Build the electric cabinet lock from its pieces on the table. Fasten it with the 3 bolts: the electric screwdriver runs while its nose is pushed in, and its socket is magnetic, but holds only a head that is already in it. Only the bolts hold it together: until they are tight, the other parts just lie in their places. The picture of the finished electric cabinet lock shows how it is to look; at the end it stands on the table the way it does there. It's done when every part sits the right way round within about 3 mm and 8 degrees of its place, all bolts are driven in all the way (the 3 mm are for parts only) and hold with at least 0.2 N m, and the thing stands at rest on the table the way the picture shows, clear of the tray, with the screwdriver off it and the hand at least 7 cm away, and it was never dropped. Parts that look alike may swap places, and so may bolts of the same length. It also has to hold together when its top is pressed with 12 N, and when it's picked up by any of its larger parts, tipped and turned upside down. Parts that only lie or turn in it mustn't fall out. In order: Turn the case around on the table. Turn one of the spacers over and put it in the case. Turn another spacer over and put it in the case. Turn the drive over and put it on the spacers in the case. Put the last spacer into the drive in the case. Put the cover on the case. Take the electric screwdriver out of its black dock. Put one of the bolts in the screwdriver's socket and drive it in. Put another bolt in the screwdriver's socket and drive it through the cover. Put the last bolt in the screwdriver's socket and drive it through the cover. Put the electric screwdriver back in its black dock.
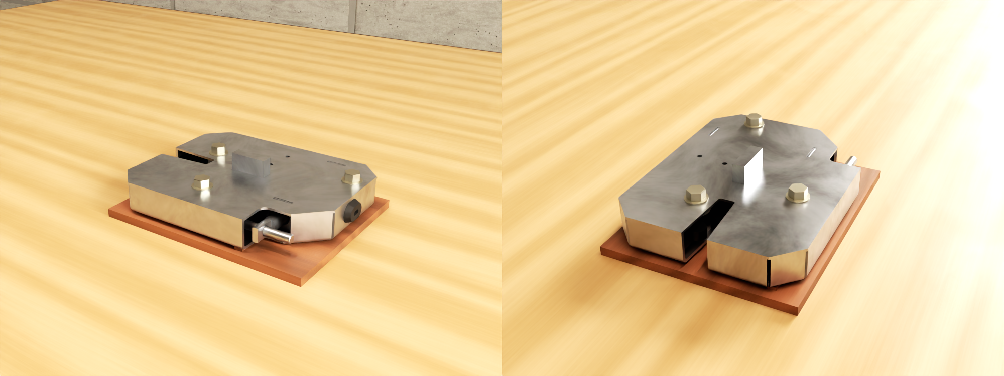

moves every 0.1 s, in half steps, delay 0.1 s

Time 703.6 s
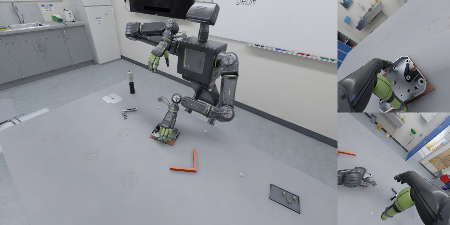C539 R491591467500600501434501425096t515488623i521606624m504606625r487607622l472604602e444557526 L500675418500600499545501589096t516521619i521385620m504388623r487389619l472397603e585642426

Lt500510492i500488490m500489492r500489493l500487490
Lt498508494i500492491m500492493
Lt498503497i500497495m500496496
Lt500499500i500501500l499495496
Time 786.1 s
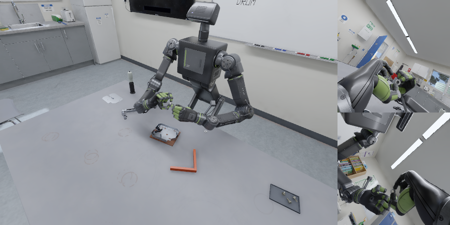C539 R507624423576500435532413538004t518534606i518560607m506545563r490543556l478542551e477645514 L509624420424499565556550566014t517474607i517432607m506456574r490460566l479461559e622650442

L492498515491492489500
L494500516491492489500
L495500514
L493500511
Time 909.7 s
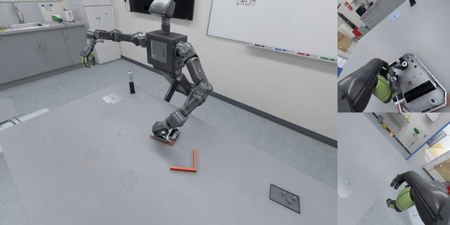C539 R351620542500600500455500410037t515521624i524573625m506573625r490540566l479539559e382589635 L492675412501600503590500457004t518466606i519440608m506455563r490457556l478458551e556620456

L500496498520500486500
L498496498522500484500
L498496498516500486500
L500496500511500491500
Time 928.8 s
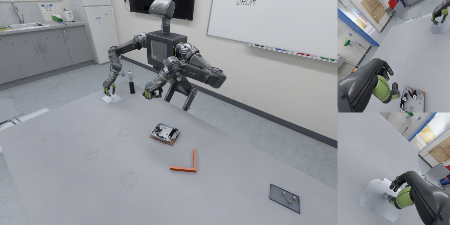C539 R388670517500600501432501426017t515531624i523563625m506563626r490540566l479539560e379616608 L481621430500600502597500523012t517472607i517433608m506457574r490460566l479461559e571601455

R500502502
hold
hold
hold
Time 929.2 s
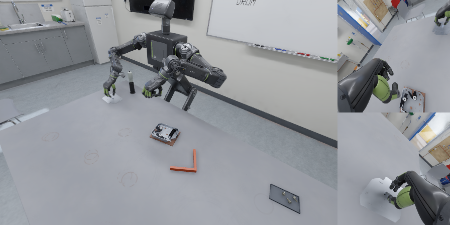C539 R388672517500600501432501427017t515531624i523563625m506563626r490540566l479539560e379618608 L481620431499600501597500525012t517472607i517433608m506457574r490460566l479461559e571600455

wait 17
R502502504
R504508504498500502500
R504512504
R502514504
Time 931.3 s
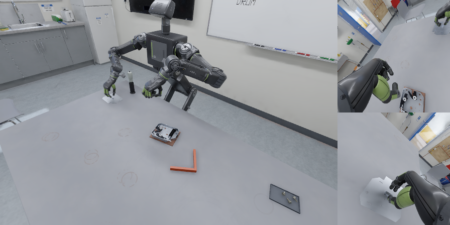C539 R388672517499600501432500427017t515531624i523563625m506563626r490540566l479539560e380618608 L481620431499600501597500525012t517472607i517433608m506457574r490460566l479461559e571600455

R500516502
R500518500
R500512500
hold
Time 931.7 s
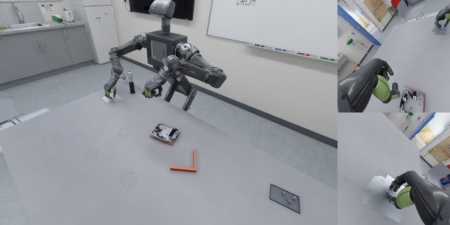C539 R388676517499600500432500427017t515531624i523563625m506563626r490540566l479539560e380620608 L481620431499600501597500525012t517472607i517433608m506457574r490460566l479461559e571600455

hold
Rt500505500i500495500m500495500
hold
Rt500505500i500495500m500494500
Rt500505500i500495500m500494500
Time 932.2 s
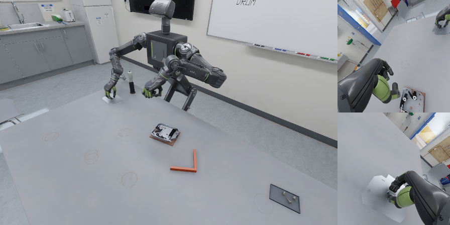C539 R388677517499600500432500427011t515534624i523559625m506559626r490540566l479539560e381620608 L481620431499600501597500525012t517472607i517433608m506457574r490460566l479461559e571600455

Rt500504500i500495500m500494500
Rt500501500i500495500m500499500
Rt500505498i500498499m500497498
Rt501513495i499495497m500494496r500500498l500500498
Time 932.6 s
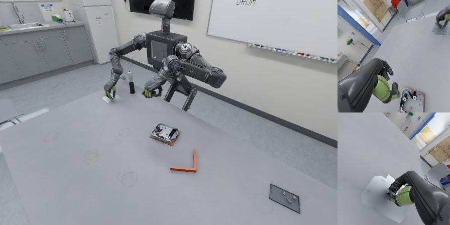C539 R388677517499600500432500427005t515535625i524555626m506555626r490540566l479539560e380620608 L481620431499600501597500525012t517472607i517433608m506457574r490460566l479461559e571600455

Rt502520492i498493496m499491495r500500497
Ri498491497l501500497
Ri498491497r500500497
Rm500491496r500500497l501501497
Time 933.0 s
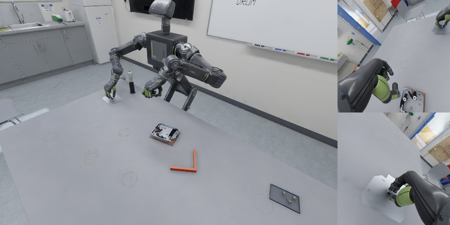C539 R388677517499600500432500427003t515537624i523555625m506555625r490540563l479539558e381620608 L481620431499600501597500525012t517472607i517433608m506457574r490460566l479461559e571600455

hold
Rr500500497l500500498
R500496502l500500498
R502490502r500501497l500500498
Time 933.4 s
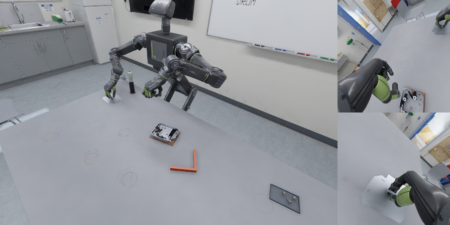C539 R388677517499600500432500427003t515537624i523555625m507555625r490540560l479540554e381620608 L481620431499600501597500525012t517472607i517433608m506457574r490460566l479461559e571600455

R502482502m499491495l500501498
R502478502l500501498
R502480502r499501498
Rl500501499
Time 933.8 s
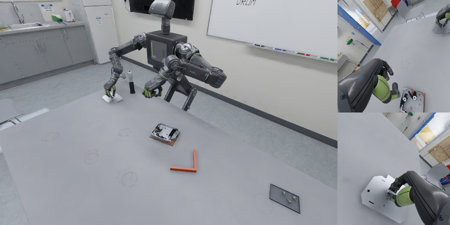C539 R388674518499600500432500427003t515537624i523555625m507555625r491541557l479541552e380619608 L481620431499600501597500525012t517472607i517433608m506457574r490460566l479461559e571600455

R500494502m499491496r499501499
Rr500502499
hold
hold
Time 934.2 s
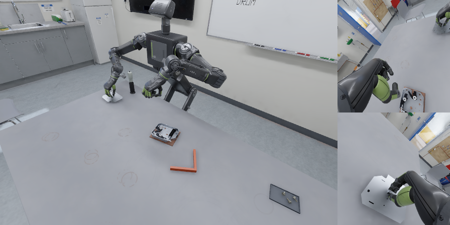C539 R388673518499600500432500427003t515537624i523555625m506555626r490543556l478542551e380619609 L481620431499600501597500525012t517472607i517433608m506457574r490460566l479461559e571600455

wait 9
Ri498491496
R502492500
R504480500
R504466500e494482497
R500454502t502517494
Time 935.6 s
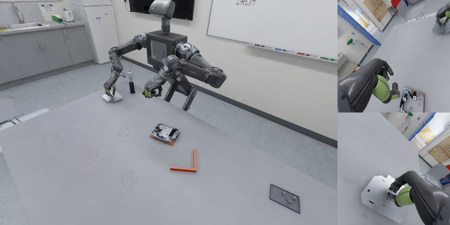C539 R389671517499600500432500427003t515537624i523555625m506555626r490543556l478542551e380618608 L481620431499600501597500525012t517472607i517433608m506457574r490460566l479461559e571600455

R498440502
R498418502
R498400500
R498396502
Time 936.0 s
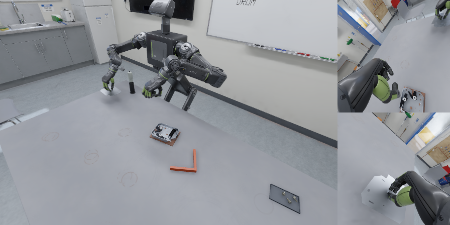C539 R388656517499600500432499427003t515537624i523555625m506555625r490543556l478542551e378613608 L481620431499600501597500525012t517472607i517433608m506457574r490460566l479461559e571600455

R498404502
R502420502e488466485
R504444502
R504472502
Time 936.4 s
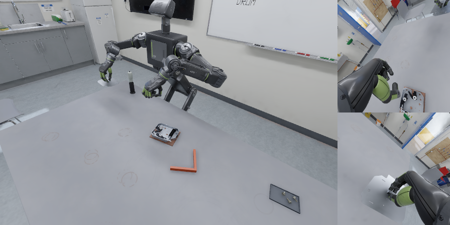C539 R388637517499600500432499427003t515537624i523555625m506555625r490543556l478542551e375605605 L481620431499600501597500525012t517472607i517433608m506457574r490460566l479461559e571600455

hold
hold
hold
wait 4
B500502500
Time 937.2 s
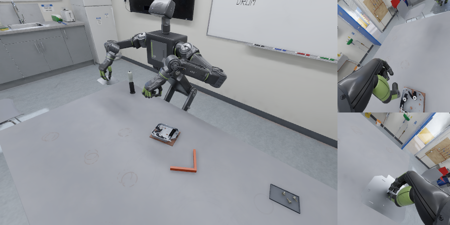C539 R388636517499600500432500427003t515537624i523555625m506555625r490543556l478542551e374604604 L481620431499600501597500525012t517472607i517433608m506457574r490460566l479461559e571600455

B499508500
R502496500 B498517500
L506498499 B497526500
B496534501
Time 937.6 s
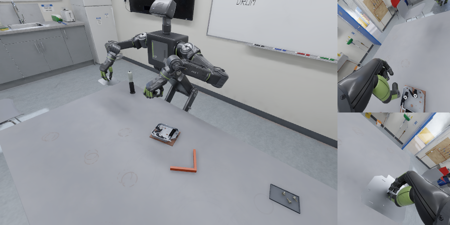C539 R391636515500600500432500427003t515537624i523555625m506555625r490543556l478542551e377604602 L484620429500600501597500525012t517472607i517433608m506457574r490460566l479461559e574600453

B496541501
B495547500
B495553500
B494557501
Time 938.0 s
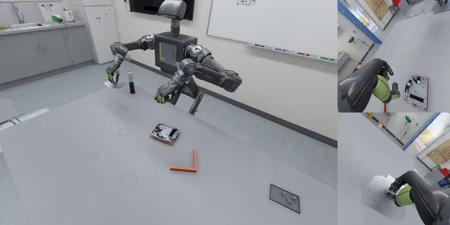C539 R408636504499600500432500427003t515537624i523555625m506555625r490543556l478542551e392604592 L500620417500600501597500525012t517472607i517433608m506457574r490460566l479461559e589600443

B494560501
B493562501
B493563501
B493563501
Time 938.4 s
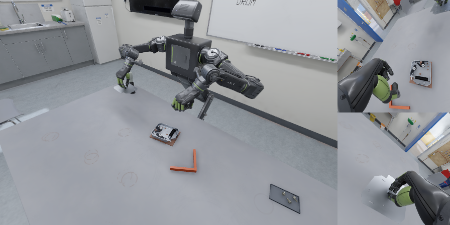C539 R430636488499600500432500426003t515537624i523555625m506555625r490543556l478542551e413604577 L523620402499600501597500525012t517472607i517433608m506457574r490460566l479461559e610600429

B494562500
B494558500
B494555501
B494550501
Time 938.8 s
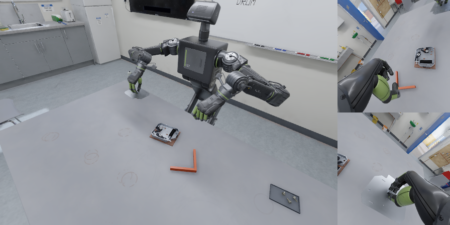C539 R452635472499600500432500426003t515537624i523555625m506555625r490543556l478542551e435604561 L545620386499600501597500525012t517472607i517433608m506457574r490460566l479461559e633600413

B495545501
B496538500
B497531500
B498523500
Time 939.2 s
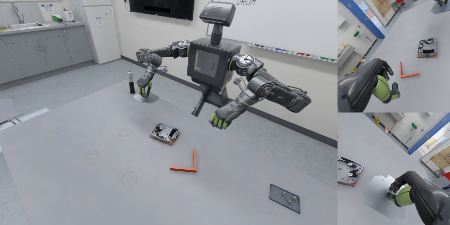C539 R468635461499600500433500426003t515537624i523555625m506555625r490543556l478542551e452604549 L561620375499600501597501526012t517472607i517433608m506457574r490460566l479461559e650600402

B498515500
hold
hold
Rt501518494
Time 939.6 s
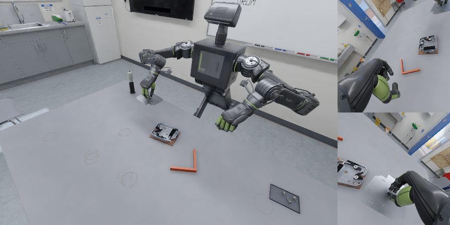C539 R472635458499600500432500426003t515537624i523555625m506555625r490543556l478542551e458604546 L566620372499600501597500526012t517472607i517433608m506457574r490460566l479461559e655600398

hold
hold
hold
hold
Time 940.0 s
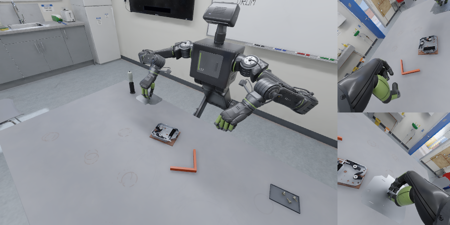C539 R472636459499600500432500426003t515537624i523555625m506555626r490543556l478542551e458604545 L565620373499600501597500526012t517472607i517433608m506457574r490460566l479461559e655600398

hold
hold
hold
hold
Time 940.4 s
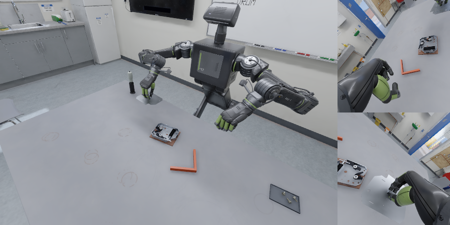C539 R472636459499600500432500426003t515537624i523555625m506555626r490543556l478542551e458604545 L565620373499600501597500526012t517472607i517433608m506457574r490460566l479461559e655600398

hold
hold
hold
hold
Ri499492497
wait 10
Rt502518493
R504496498
R516496482500496500500
